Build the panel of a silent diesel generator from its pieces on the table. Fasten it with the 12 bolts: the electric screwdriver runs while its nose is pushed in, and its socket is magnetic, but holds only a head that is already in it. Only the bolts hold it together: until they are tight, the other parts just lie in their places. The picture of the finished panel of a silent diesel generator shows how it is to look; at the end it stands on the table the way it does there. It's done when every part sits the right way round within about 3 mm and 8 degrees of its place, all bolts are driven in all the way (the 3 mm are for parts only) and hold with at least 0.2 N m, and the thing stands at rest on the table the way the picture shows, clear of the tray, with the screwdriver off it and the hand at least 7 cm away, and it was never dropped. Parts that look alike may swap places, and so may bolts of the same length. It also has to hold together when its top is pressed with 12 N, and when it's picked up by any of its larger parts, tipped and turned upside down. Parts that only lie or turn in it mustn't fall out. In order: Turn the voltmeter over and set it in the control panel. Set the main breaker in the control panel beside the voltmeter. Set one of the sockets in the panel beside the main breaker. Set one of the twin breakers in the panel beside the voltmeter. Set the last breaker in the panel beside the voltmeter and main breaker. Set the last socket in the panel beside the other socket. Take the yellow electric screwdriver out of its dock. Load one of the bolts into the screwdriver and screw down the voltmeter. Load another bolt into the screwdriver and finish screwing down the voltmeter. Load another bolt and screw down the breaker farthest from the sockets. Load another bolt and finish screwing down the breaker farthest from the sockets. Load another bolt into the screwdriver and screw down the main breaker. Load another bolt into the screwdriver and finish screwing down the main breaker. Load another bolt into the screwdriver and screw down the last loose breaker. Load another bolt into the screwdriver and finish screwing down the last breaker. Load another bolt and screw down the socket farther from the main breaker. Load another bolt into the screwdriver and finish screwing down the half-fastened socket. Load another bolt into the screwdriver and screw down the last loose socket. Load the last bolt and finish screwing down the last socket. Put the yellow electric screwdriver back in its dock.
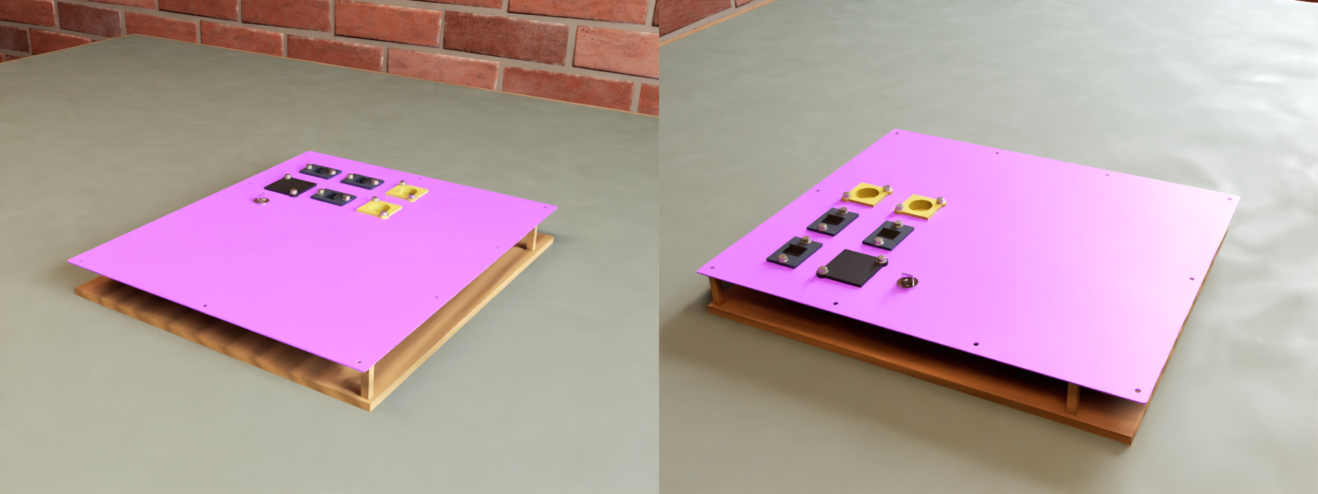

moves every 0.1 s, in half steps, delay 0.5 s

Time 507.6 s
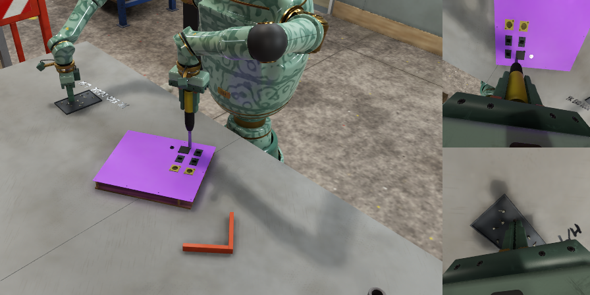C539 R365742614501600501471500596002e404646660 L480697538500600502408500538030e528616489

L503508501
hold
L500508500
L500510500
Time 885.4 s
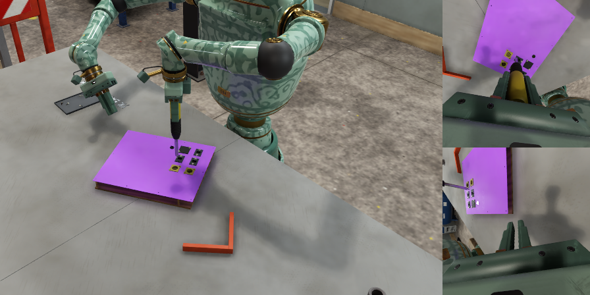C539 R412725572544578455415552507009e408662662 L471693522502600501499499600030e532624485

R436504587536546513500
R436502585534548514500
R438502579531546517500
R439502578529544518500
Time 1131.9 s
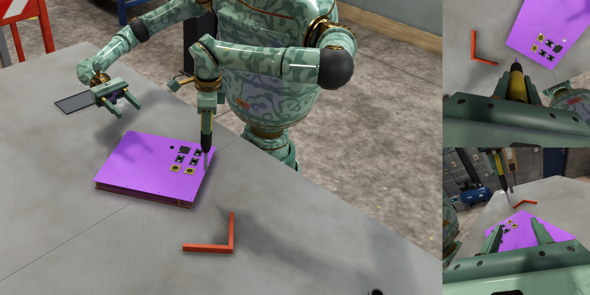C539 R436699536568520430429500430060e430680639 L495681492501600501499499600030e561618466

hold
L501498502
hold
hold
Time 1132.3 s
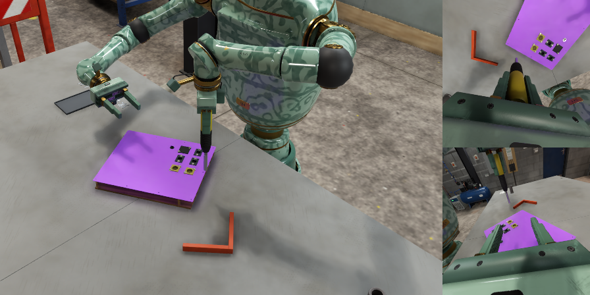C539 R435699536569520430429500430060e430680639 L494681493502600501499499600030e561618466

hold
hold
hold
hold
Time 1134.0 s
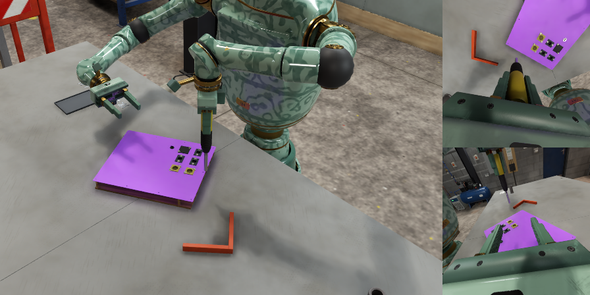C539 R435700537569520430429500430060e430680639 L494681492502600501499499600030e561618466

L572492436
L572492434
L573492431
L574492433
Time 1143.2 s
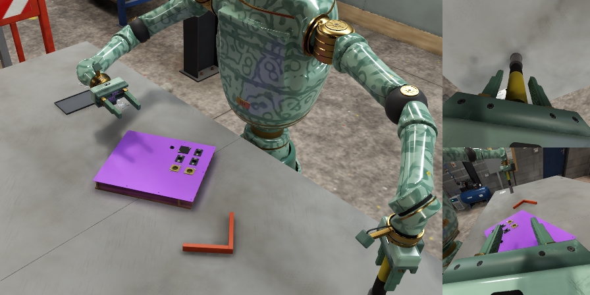C539 R435700537569520430429500430060e430680639 L592705396501600501499499600054e608641466

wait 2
L501498502500500500505
L501488502
L498476501
L497458502
L497442502500500500507
L501432502
L504430502500500500503
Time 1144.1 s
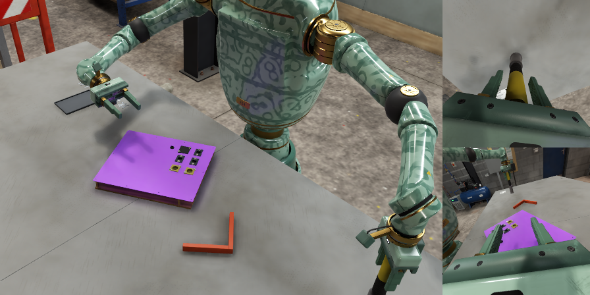C539 R435700537569520430429500430060e430680639 L593705396501600501499499600059e608641466

L501438502
L501448502
L500464500
L500478500
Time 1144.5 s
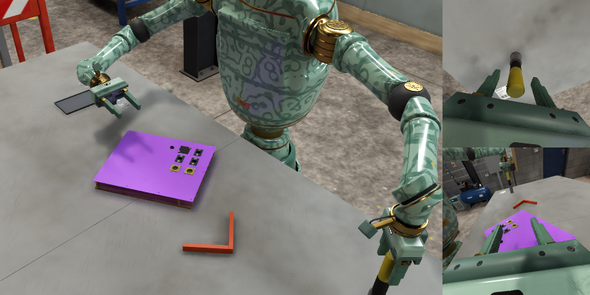C539 R435700536569520430429500430060e430680639 L592698397501600501499499600066e609638466

L498490501
L500496500502500499504
hold
L501498502500500500497
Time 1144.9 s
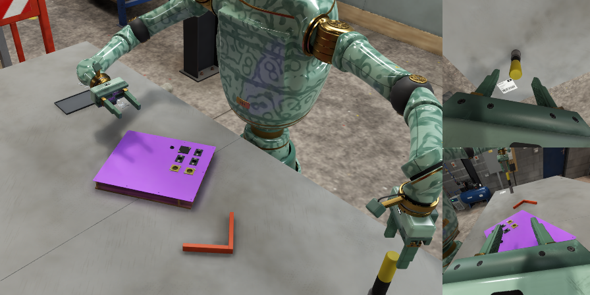C539 R435700537569520430429500430060e430680639 L593683397501600500499500600069e610634466

hold
hold
L500500500
hold
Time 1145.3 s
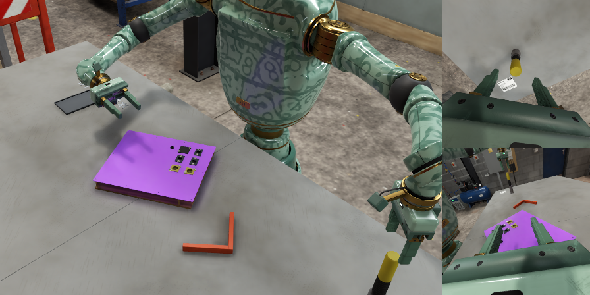C539 R435699537569520430429500430060e430680639 L592680397502600501499499600073e608633466

hold
hold
hold
hold
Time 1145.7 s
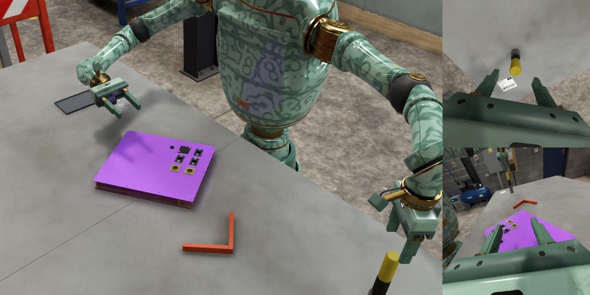C539 R435699537569520430429500430060e430680639 L592680397502600501499499600070e608633466

hold
hold
hold
hold
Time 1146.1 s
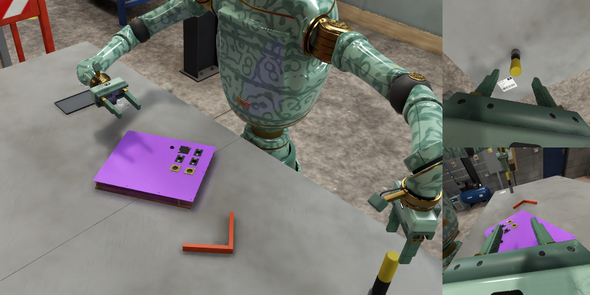C539 R435699537569520430429500430060e430680639 L592680397502600501499499600070e608633466

hold
hold
hold
hold
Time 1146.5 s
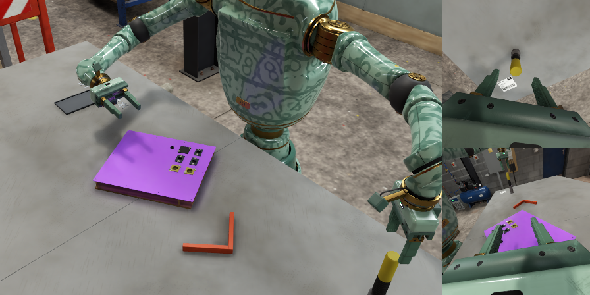C539 R435700537569520430429500430060e430680639 L592680397502600501499499600070e608633466

done
